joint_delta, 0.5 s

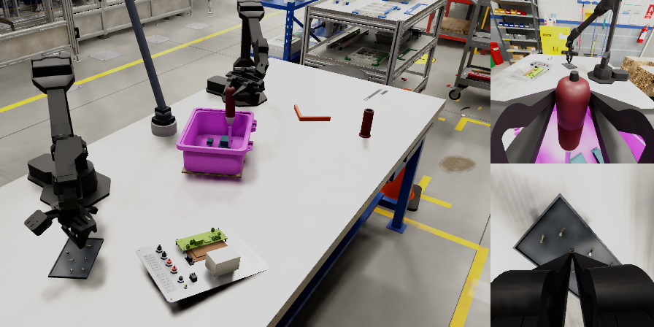R joints -36 3 126 -1 50 62, 310 -657 34, 1 -2 -100, 99 -14 1, 2. L joints 46 6 113 99 45 63, 301 21 226, -2 -97 -24, -100 2 0, 35. Camera 1162 -1195 852, -47 72 -52, 83 56 3

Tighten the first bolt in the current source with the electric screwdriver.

R500500500500500500498 L498499507513503486490
